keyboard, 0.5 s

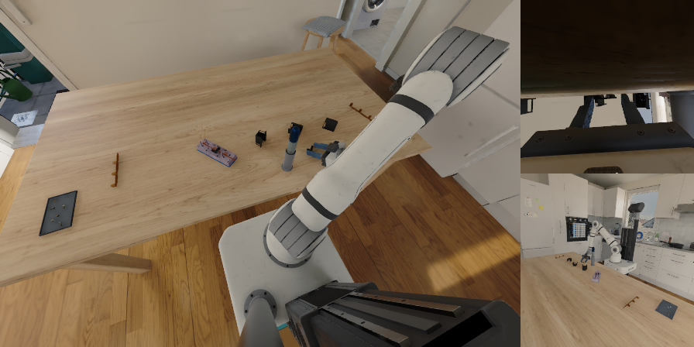R 233 622 496, -67 42 61, -66 3 -75, 46. Base. Camera 1397, 0 86 51, 100 0 0

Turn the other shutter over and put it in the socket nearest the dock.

> d20 r20 s17
